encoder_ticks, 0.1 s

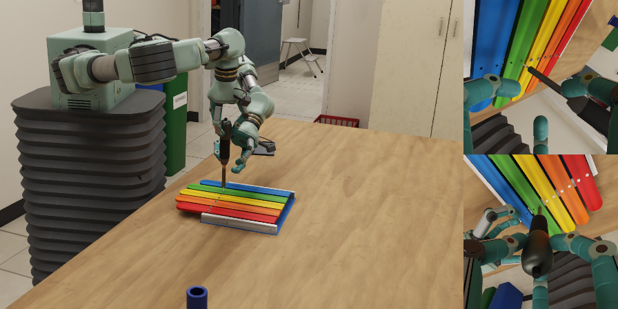R joints 107 43 -97 113 -103 100 24, 443 -163 986, -3 13 -99, -97 -25 -1, 28, tips 0 -26 144, 18 9 143, -18 10 143. L joints 87 18 -111 84 -43 47 -35, 456 -104 859, -30 -75 -59, 69 -60 40, 49, tips 0 33 134, 28 -16 134, -28 -16 133. Torso joints 313. Base. Camera 621 -1565 1421, -10 94 -34, 99 12 2
3266,2534,944,3330,871,3182,2317,28,0,-26,144,18,9,143,-18,10,143,3037,2247,782,3006,1557,2582,1649,49,0,33,134,28,-16,134,-28,-16,133,313,0,0,2048

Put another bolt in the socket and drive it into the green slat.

3262,2531,943,3324,869,3179,2315,13,-1,-9,137,5,1,136,-2,-1,133,3037,2247,782,3007,1557,2582,1649,50,0,32,134,29,-17,133,-29,-17,133,313,0,0,2048
